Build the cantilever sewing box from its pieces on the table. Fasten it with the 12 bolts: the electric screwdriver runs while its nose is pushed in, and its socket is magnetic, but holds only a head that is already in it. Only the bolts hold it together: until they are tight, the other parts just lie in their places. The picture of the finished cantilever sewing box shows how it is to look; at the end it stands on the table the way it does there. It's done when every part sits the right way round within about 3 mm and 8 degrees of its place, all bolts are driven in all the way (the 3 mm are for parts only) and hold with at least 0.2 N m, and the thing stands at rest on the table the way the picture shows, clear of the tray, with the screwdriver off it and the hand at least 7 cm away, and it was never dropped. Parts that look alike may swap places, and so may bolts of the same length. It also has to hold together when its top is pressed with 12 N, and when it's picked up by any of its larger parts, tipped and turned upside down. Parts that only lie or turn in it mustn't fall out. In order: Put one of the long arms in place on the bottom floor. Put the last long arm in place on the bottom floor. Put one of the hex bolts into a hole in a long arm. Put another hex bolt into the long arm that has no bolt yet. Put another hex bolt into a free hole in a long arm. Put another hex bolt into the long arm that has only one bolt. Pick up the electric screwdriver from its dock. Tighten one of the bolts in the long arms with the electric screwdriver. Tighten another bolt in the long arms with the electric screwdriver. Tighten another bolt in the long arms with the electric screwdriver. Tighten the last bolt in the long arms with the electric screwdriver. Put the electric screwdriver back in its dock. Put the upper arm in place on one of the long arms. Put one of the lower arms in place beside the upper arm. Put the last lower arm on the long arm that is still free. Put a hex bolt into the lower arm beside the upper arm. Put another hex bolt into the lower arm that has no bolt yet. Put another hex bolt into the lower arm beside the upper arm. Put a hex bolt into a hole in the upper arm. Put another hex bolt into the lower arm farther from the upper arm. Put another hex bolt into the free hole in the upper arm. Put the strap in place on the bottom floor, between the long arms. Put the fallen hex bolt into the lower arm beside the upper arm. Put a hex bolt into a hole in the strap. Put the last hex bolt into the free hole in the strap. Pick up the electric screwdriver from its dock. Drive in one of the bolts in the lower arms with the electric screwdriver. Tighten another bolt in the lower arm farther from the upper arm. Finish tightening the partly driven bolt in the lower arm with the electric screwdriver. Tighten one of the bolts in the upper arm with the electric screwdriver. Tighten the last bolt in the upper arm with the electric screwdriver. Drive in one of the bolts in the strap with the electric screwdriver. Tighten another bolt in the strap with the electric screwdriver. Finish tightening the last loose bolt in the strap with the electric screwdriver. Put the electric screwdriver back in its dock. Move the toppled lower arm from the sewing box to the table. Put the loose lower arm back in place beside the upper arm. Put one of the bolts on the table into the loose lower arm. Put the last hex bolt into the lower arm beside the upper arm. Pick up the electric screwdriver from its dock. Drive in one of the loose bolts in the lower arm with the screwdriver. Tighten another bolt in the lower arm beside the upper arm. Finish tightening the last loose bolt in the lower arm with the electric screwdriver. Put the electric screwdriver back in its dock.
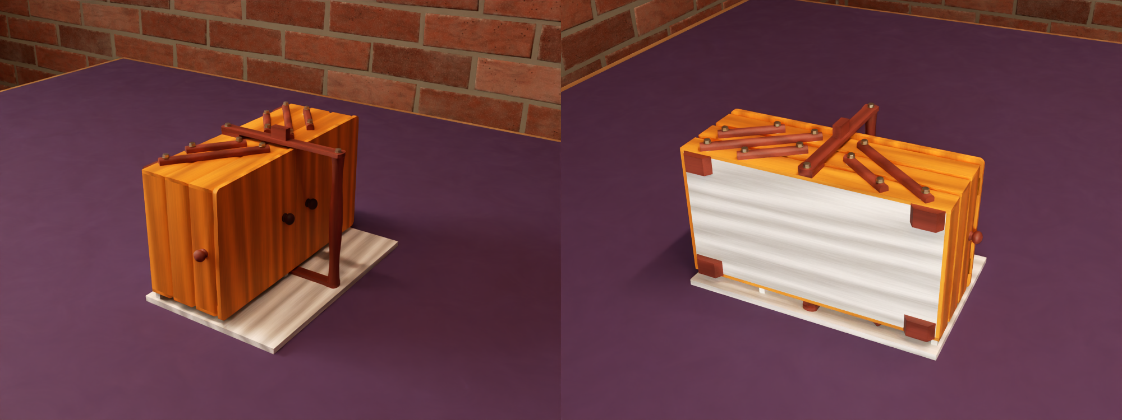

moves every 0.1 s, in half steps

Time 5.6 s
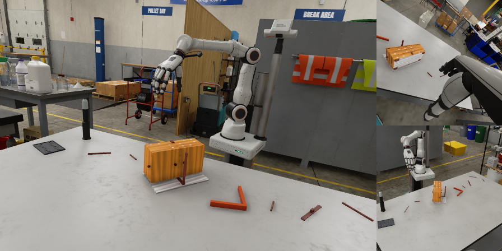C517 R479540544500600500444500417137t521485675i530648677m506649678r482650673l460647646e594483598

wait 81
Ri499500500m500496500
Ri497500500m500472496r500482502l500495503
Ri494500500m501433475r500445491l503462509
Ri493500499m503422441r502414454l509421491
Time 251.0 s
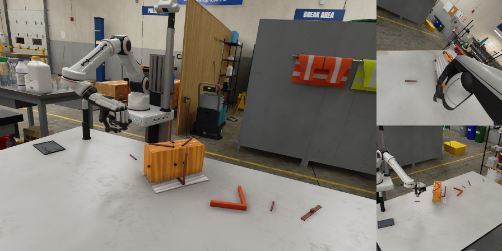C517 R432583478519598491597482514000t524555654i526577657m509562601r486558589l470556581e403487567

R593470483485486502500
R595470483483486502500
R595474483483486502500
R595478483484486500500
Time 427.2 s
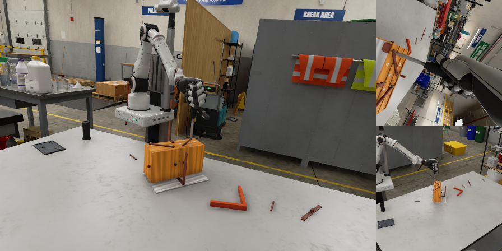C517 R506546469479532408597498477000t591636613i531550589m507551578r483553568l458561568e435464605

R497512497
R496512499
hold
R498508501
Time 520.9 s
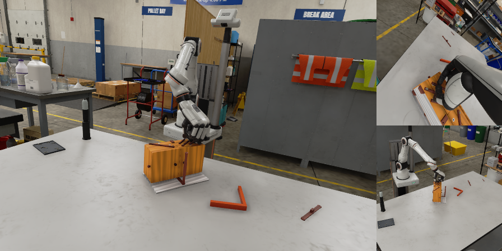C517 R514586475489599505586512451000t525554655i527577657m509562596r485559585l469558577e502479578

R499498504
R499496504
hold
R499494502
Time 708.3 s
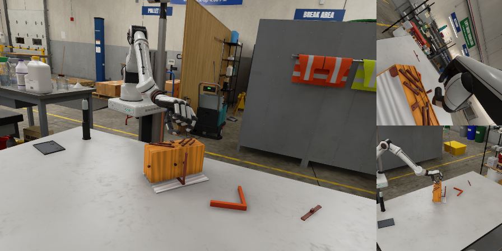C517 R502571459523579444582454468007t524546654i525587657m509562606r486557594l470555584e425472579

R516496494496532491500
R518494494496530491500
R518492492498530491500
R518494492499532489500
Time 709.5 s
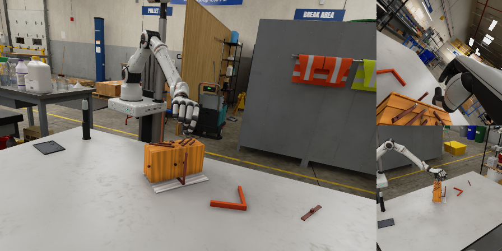C517 R506569453499580441527443422007t524546654i525587657m509562606r486557594l470555584e442476584

R491504504510534492500
R488506507512532493500
R489508512515532491500
R488512515517532490500
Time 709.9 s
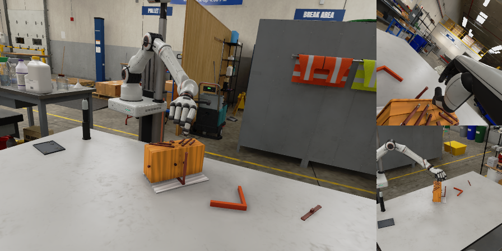C517 R503572455492587451500451413007t524546654i525587657m509562606r486557594l470555584e446479584

R491516520521530491500
R490514524521528491500
R493516527523526491500
R494518530525524492500
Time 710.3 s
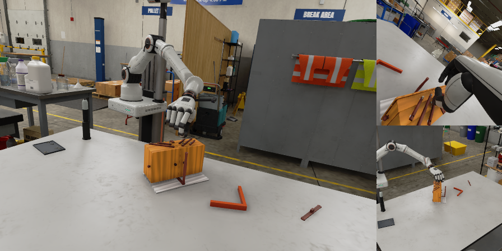C517 R501576461491594468477467408007t524546654i525587657m509562606r486557594l470555584e448482584

R498518531525524490500
R500514533528524489500
R500516531525518490500
R498518522518512492500
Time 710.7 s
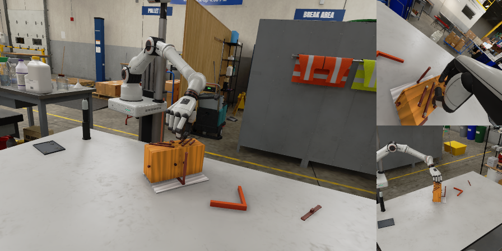C517 R501581469495599488460487409007t524546654i525587657m509562606r486557594l470555584e450484582

R496514514511508497500
R498504506506504500500
hold
hold
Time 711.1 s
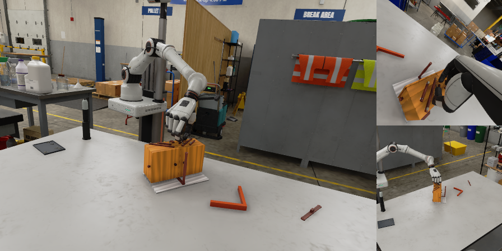C517 R501584471496600494457493410007t524546654i525587657m509562606r486557594l470555584e450486581

hold
hold
R498498501
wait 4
R499500502
R499504502
R499506502
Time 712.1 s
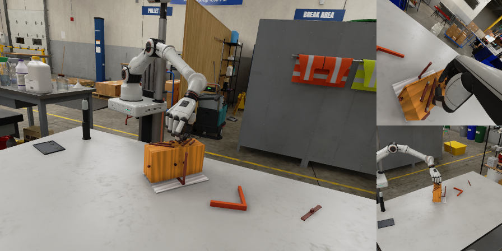C517 R501584471496600494457493410007t524546654i525587657m509562606r486557594l470555584e450486581

R498506501
R498504501
R498504501
R499504502
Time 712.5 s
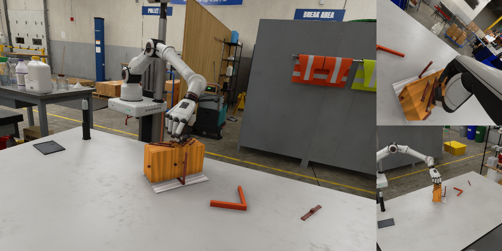C517 R501586470496600494457493410007t524546654i525587657m509562606r486557594l470555584e450487581

R499506502
hold
hold
Rt501500501
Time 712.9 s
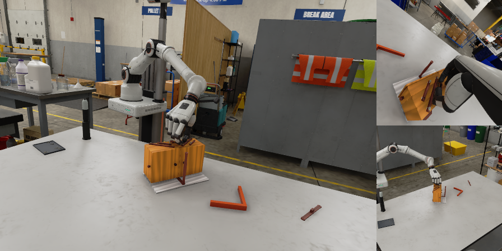C517 R501587471496600494457493410006t524547654i525587657m509562606r486557594l470555584e450487581

hold
hold
hold
R498500501
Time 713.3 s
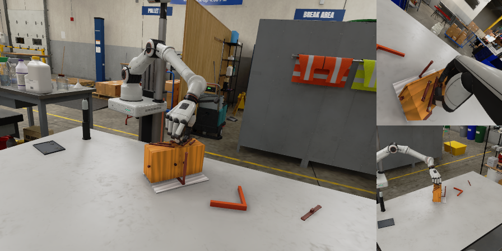C517 R501587471496600494457493410006t524547655i525587657m509562606r486557594l470555584e450487581

R498502501
hold
hold
hold
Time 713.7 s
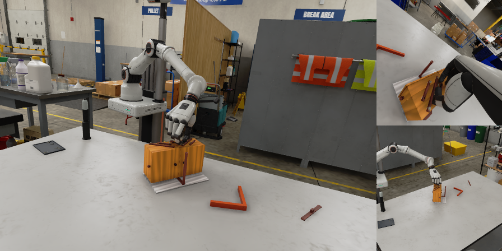C517 R501587471496600494457493410006t524547655i525587657m509562606r486557594l470555584e450487581

hold
hold
hold
R498504501
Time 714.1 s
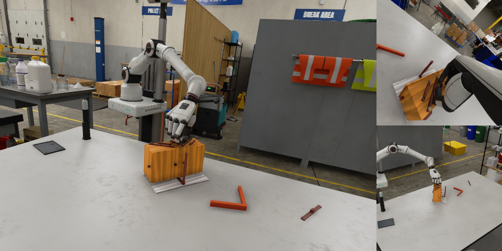C517 R501587471496600494457493410006t524547655i525587657m509562606r486557594l470555584e450487581

hold
hold
Rt500499501
hold
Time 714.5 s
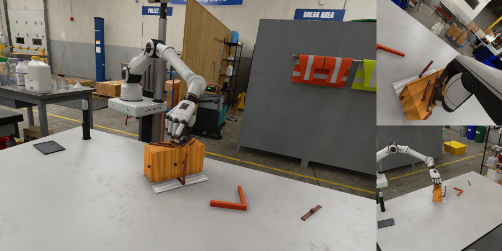C517 R501587471497600494457493410006t524547654i525587657m509562606r486557594l470555584e450487581

hold
hold
Rt500500501i500498500
Rt500504500i501495500
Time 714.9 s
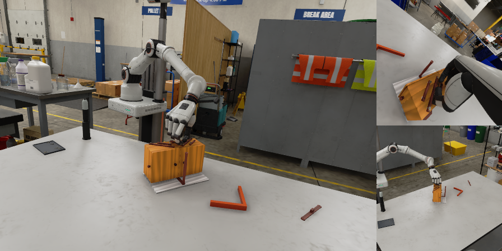C517 R501587471497600494457493410006t524547654i525587657m509562606r486557594l470555584e450487580

hold
Ri500495500
Rt500503500i500495500
R499498502
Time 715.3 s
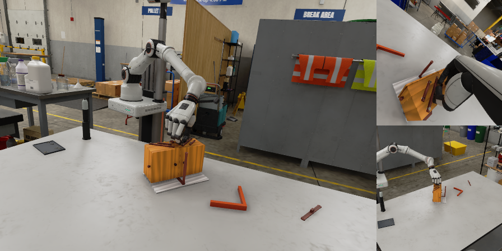C517 R501587470496600494457493410000t524551654i526581656m509562606r486557594l470555584e450487580

R499494502t500503501i500496501
R499490502t500503500i500495500
R499486502t500504500
R498484501t500504500
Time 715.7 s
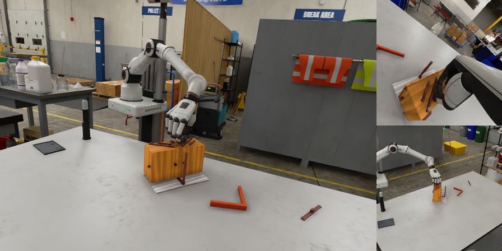C517 R501585470496600494457493410000t524555654i526576657m509561605r486557594l470555584e450487581

R498486501t500504500i500498500
R498490501t501500500i500499500
Rt501502498i501496498m500500499r500500499l500500499
Rt501506497i501492496m500500496r500500496l501501497
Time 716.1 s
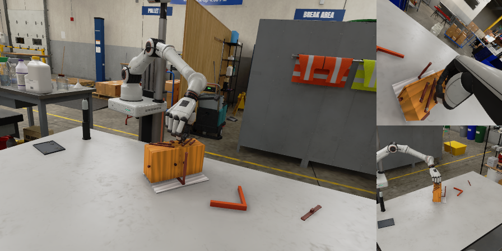C517 R501584470496600494457493410000t525556655i526575657m509561605r486557594l470555584e450486581

Rt501509496i502490495m500499495r500500496l501501496
Rm500500495r500500496l501501496
R499498502m500500495r500500496l500501496
Rm500500495r500501496l500501497
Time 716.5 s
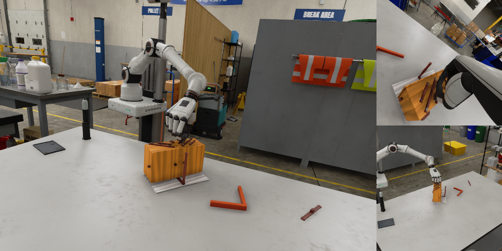C517 R501584470496600494457493410000t525557654i527573657m509561599r486557589l470557579e450486581

Rm500500496r500501496l500501497
Rm500500496r500501496l500501497
Rm500500496r500501496l500501497
Rm500500496r500501496l500501497
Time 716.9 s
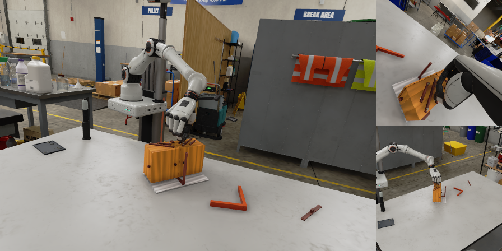C517 R501584470496600494457493410000t525557654i527573657m509561593r486558583l470558575e450486581

Rm500501497r500501497l500501497
Rm500502498r500502498
Rm500502498r500502498l500501499
hold
Rm500501499r499502499
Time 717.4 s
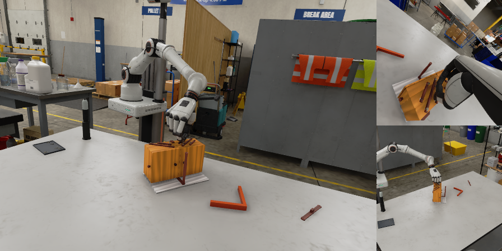C517 R501584470496600494457493410000t525557654i527573657m509564589r485561580l469560572e450486581

hold
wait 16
R495494505i501493496m500500501r500499500l500499501
R483484508t500502498i500499498m500499506r501497504l500499503
R474478512t500495500i499507500m500500509r501497510l501498506
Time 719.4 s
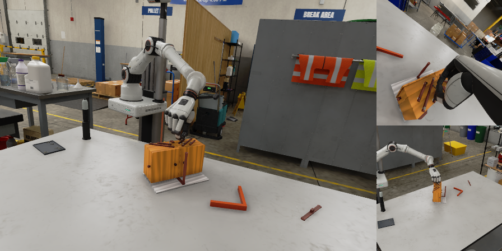C517 R499582471496600494457493410000t524557654i527574656m509563592r486559582l469559574e449484582

R471482515t500492501i499510500m500499513r500497512l501498507
R476490512t500493501m500499510
R486496507m500498505r500499504l500499502
Rm500500503r500500502l500500502
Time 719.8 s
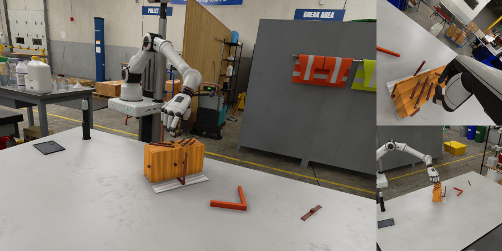C517 R495580473496600494457493410002t524550654i526584657m509562604r486557593l470557581e446479584

Rl500500502
Rl500500502
Rl500500502
Rl500499502
hold
hold
Rl501499501
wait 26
R502498501
